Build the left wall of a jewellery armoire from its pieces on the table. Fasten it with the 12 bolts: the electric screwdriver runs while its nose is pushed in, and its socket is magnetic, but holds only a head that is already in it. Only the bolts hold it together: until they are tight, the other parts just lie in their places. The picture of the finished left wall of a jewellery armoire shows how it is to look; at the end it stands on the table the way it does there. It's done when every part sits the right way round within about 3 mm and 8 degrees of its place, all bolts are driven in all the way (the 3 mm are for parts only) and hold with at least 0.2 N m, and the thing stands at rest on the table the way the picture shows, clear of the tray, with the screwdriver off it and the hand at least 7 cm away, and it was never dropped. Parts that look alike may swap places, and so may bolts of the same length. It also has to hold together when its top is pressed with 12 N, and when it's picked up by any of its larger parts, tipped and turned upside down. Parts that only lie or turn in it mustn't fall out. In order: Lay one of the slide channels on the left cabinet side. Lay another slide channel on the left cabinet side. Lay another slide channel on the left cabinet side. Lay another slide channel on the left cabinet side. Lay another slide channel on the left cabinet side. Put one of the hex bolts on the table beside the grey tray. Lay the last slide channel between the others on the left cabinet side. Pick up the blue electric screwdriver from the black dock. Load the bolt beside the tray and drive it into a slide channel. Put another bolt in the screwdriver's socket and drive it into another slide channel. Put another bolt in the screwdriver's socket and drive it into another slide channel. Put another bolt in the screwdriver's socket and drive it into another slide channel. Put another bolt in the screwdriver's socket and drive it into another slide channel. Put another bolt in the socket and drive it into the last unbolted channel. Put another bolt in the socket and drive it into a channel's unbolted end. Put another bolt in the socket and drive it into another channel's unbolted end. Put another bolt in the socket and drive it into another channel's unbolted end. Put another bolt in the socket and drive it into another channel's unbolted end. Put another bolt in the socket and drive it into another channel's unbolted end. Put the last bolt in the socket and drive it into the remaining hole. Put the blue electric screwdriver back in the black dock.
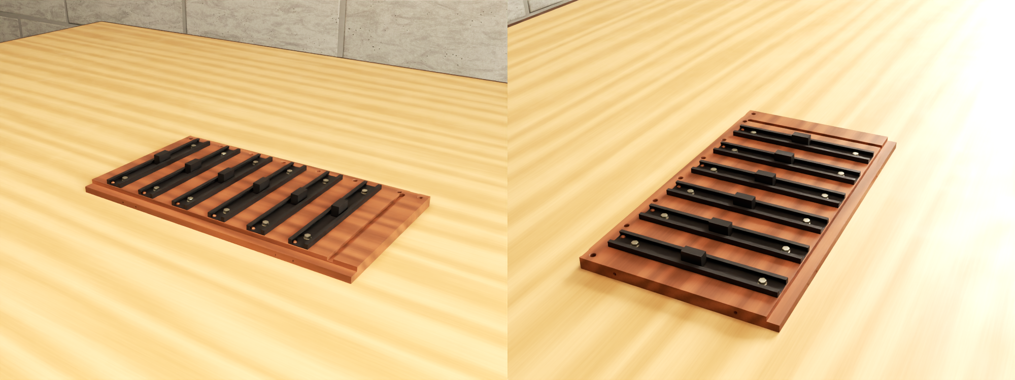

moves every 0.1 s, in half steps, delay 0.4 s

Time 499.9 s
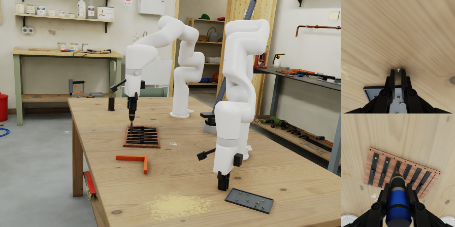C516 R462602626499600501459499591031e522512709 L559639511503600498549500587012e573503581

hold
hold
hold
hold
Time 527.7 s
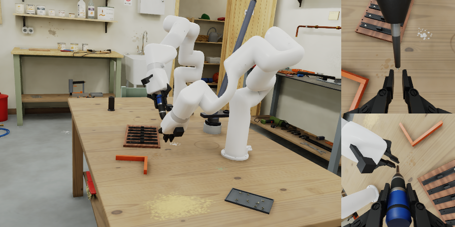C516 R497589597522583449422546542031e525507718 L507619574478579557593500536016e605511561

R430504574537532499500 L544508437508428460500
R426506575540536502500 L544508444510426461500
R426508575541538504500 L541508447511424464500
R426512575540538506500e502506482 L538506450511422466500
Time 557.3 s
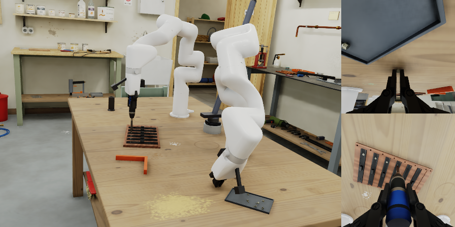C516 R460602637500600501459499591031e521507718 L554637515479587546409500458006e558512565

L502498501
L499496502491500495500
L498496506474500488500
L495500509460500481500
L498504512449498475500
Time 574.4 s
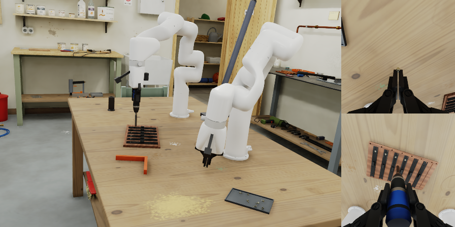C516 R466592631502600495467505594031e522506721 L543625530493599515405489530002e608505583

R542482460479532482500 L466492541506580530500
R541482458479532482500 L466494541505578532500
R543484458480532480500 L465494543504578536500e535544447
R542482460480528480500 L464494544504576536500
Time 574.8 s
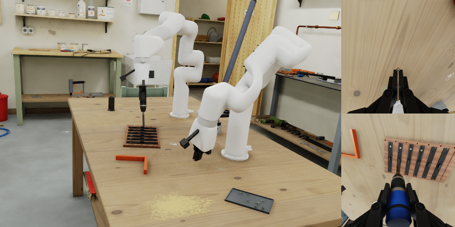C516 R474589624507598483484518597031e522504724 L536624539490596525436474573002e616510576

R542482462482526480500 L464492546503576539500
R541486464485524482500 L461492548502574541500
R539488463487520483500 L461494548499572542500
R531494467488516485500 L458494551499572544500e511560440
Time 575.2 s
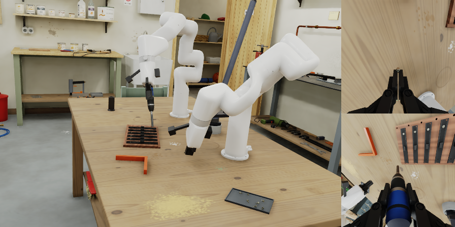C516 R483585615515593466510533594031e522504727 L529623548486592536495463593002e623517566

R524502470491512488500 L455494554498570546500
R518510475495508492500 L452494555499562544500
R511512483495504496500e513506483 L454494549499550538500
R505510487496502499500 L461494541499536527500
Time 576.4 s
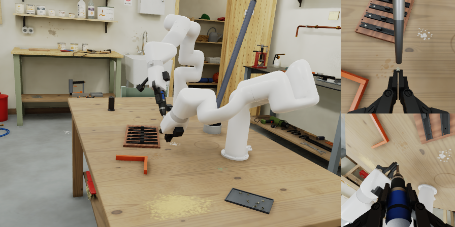C516 R496586600522582447540542581031e526505722 L507619574478580556593500536002e622541539

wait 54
R499504497
R501512492
R504518489
R503512491
R500506494 L500498500
R499502497498502499500
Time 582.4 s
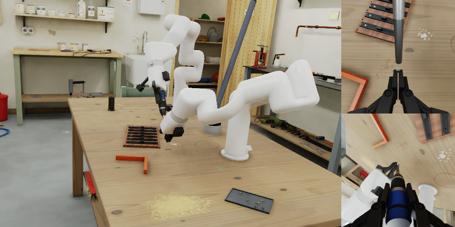C516 R496586600522582447540542581031e526505722 L507619574478580556593500536002e622541539

R503502499
hold
R501500496
R501502498
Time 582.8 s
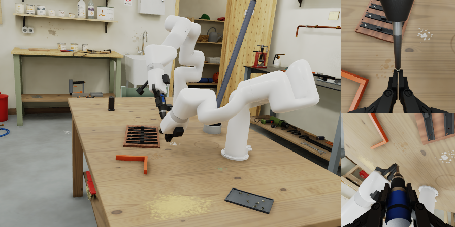C516 R497589598522582447540542581031e527506719 L507619574478580556593500536002e623541539

hold
hold
hold
hold
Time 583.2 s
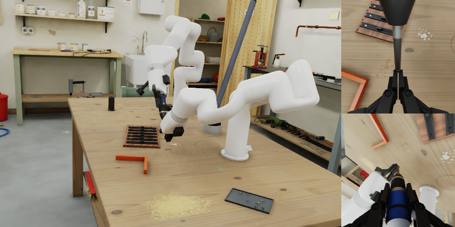C516 R497590598522582446541542581031e527506719 L507619574478580556593500536002e623541539

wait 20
R501500498499492504500
R501502498496482511500
R501502496491464524500
R500502496485444535500
R500502496482428544500
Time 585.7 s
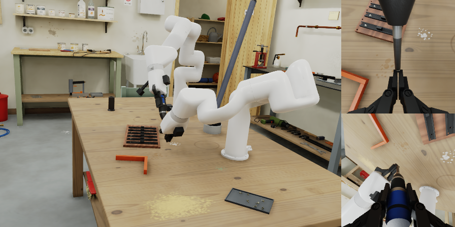C516 R497590598522582446541542581031e527506719 L507619574478580556593500536002e622541539

R500502496479420552500
R501500496478420554500
R500500496480422550500
R499498497481426546500 L500500500
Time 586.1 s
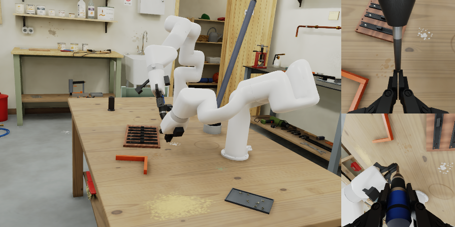C516 R497590597522582447519550585031e526507718 L507619574478580556593500536002e623541539

R501496496482430544500
R501498498488458527500
R501498498499496504500
R500498500503512492500
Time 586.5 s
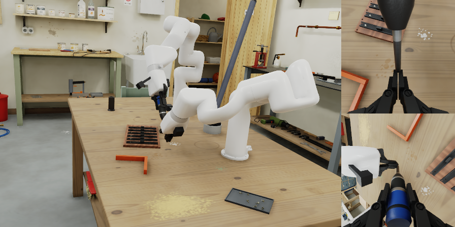C516 R497590596522582448445555563031e525507718 L507619574478580556593500536002e622541539

hold
hold
hold
hold
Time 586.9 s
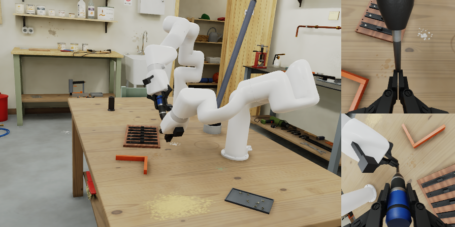C516 R497590596521583448418544537031e525507718 L507619574478580556593500536002e623541539

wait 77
L500500500500500500511
hold
hold
hold
hold
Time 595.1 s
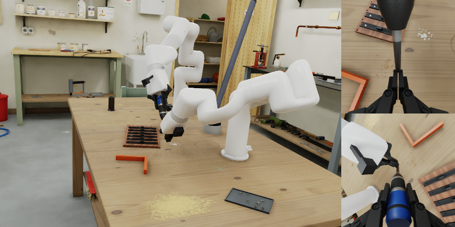C516 R497590596521583448422546542031e525507718 L507619574478580556593500536002e623541539

hold
R497494503 L503500492
R494482511 L510498478
R484474526503504499500 L521498461498494495496
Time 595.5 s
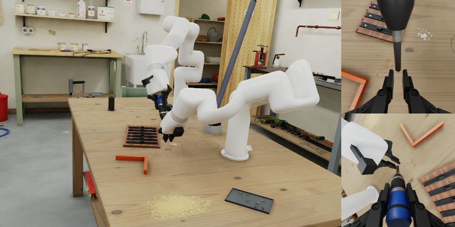C516 R497590596521583448422546542031e525507718 L507619574478580556593500536017e623541539

R472474543510508497500 L536498449497482484500
R459484560516512497500 L552502440494468470500
R450496571522518498500 L566508430492452459500e518446560
R441502579529524498500 L572510431488440451500
R441508580534526500500 L571508434486434450500
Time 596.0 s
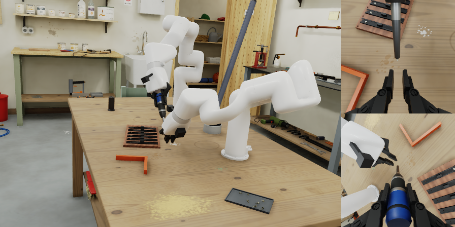C516 R496587599521583449422546543031e524506721 L509619569478580555592499538017e625541540

R437506584535530502500 L568506437482430451500e483432575
R435506583535532504500 L563508440480426454500
R435506583535532504500 L559510445477424458500
R437506579532532505500 L556508446475426463500
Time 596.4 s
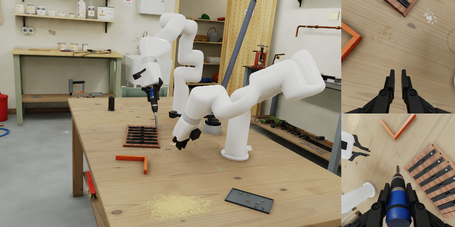C516 R486586613517590460430540559031e522503729 L522620556484588544572479566013e629530553

R438510582530530507500 L558508447474424467500e467460560
R442520577525526507500 L555506448470424472500
R455532560519520507500 L555506450467424475500
R475548533513512505500 L552504451465424479500e467476543
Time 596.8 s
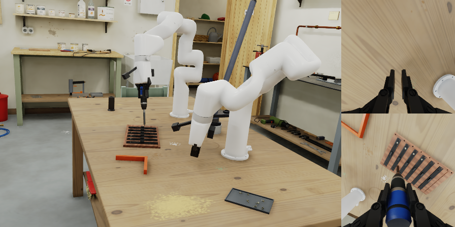C516 R473587630508598481445521581031e520503732 L536622543497597526518475595013e624517569

R493550512508506503500 L553506449463422484500
R500540504 L553504449460422487500
R497518501 L554502452457424490500
R500508500 L554502452455424494500
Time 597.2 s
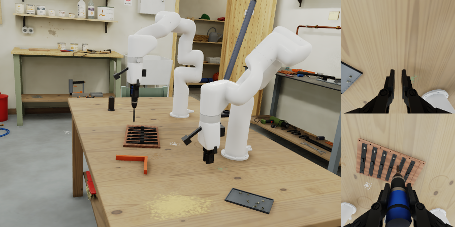C516 R461591646501600497462503592031e519502733 L548623531509599506460498592013e617509581

L555502450454426498500e469490514
L558502447451430501500
L563502440447430506500
L563506438445432510500
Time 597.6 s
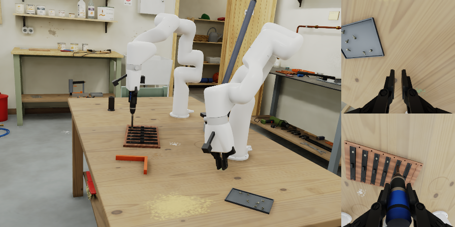C516 R460599648500600501464499593031e519503730 L559624521521597487418525552013e610505589

L567508433444434513500
L565508432447442517500
L564512436452450514500
L553524449464464512500
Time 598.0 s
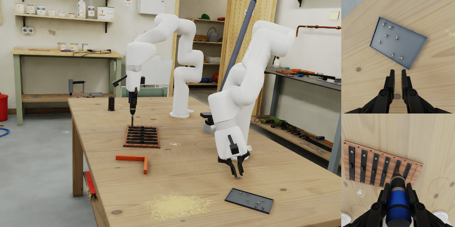C516 R460600648500600501464499593031e519503729 L572625509532589468405531492013e602503591

L533534469478480509500
L516530485
L502522494496498500500
L501508498
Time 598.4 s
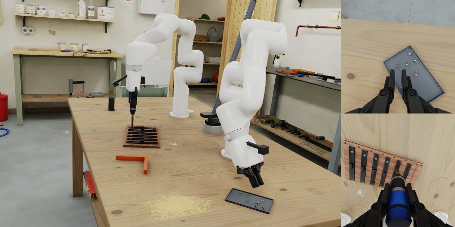C516 R460600648500600501464499593031e519503730 L586627495541578452418509444013e588501583

hold
hold
hold
hold
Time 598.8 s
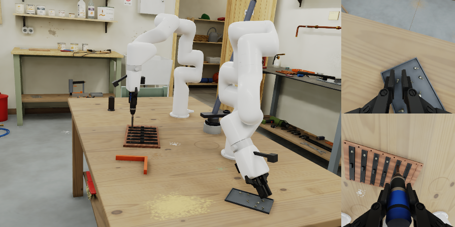C516 R460600648500600501464499593031e519503730 L590633491543574449423500436013e575504574

hold
hold
hold
hold
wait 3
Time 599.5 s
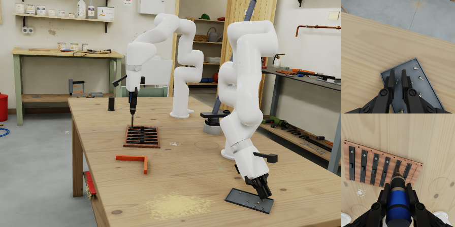C516 R460600648500600501464499593031e519503729 L590634491543574448423500436013e575504574

hold
hold
hold
hold
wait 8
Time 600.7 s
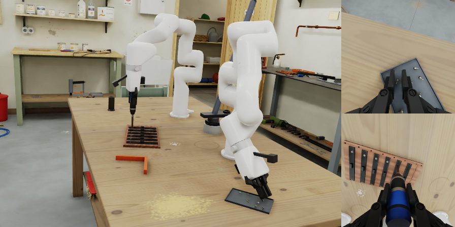C516 R460600648500600501464499593031e519503729 L590634491543574448423500436013e575504574

hold
hold
hold
hold
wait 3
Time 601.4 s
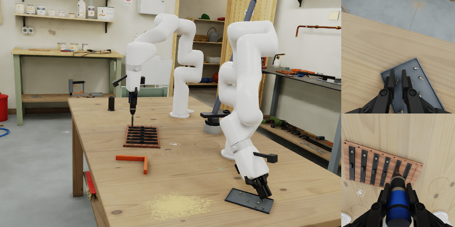C516 R460600648500600501464499593031e519503729 L590634491543574448423500436013e575504574

hold
hold
hold
hold
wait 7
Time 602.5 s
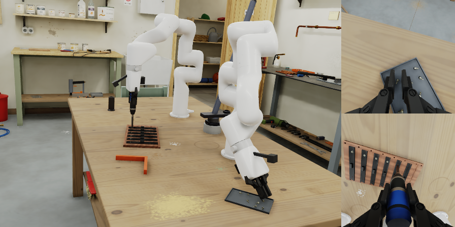C516 R460600648500600501464499593031e519503729 L590634491543574448423500436013e575504574

hold
hold
hold
hold
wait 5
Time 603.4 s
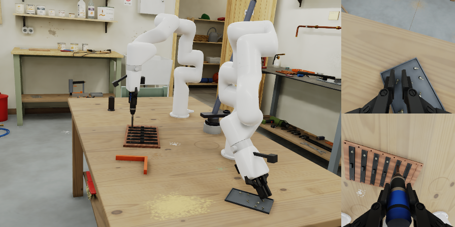C516 R460600648500600501464499593031e519503729 L590634491543574448423500436013e575504574

hold
hold
hold
hold
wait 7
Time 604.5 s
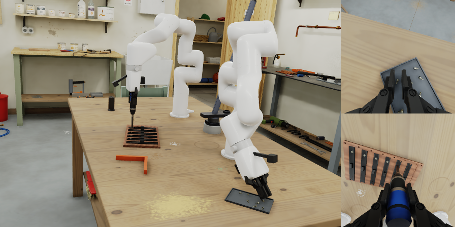C516 R460600648500600501464499593031e519503729 L590634491543574448423500436013e575504574

hold
hold
hold
hold
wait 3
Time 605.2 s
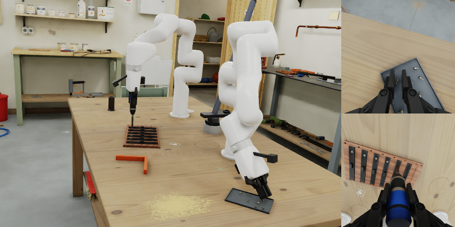C516 R460600648500600501464499593031e519503729 L590634491543574448423500436013e575504574

hold
hold
hold
hold
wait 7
